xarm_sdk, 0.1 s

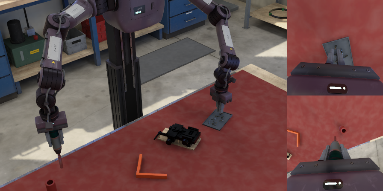R 441 -670 273, 0 0 -100, -34 -94 0, 34. L 476 192 35, 0 0 -100, 100 -4 0, 9. Base. Camera 1619 -1061 1263, -68 47 -56, 59 80 -5
right.set_servo_cartesian([441.5, -670.3, 272.9, -179.9, 0.2, -19.9])
right.set_gripper_position(261)
left.set_servo_cartesian([476.4, 192.1, 34.7, 179.8, -0.1, 87.5])
left.set_gripper_position(69)
base.move(0.0, 0.0, 0.0)

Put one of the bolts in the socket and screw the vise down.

right.set_servo_cartesian([441.7, -670.2, 273.9, -179.9, 0.2, -19.9])
right.set_gripper_position(0)
left.set_servo_cartesian([476.5, 194.0, 20.1, 179.8, -0.1, 87.8])
left.set_gripper_position(73)
base.move(0.0, -0.1, 0.0)
